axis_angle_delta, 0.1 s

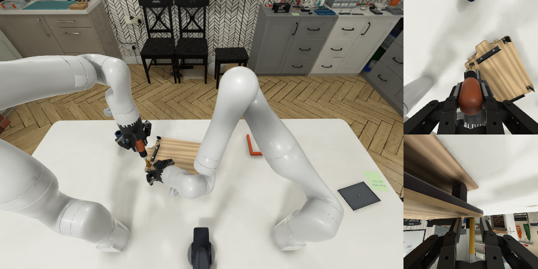R 309 204 867, 52 62 -59, -77 64 0, 35. L 332 234 1019, 0 1 -100, 70 -71 0, 34. Camera -84 -1 1581, 63 -1 -77, -1 -100 0

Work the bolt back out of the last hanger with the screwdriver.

right position: 0.0 0.0 -0.2; rotation: -0.17 0.93 0.32 0.3; gripper: 3.4
left position: 0.1 -0.1 0.0; rotation: -0.72 0.68 -0.10 0.3; gripper: 0.0
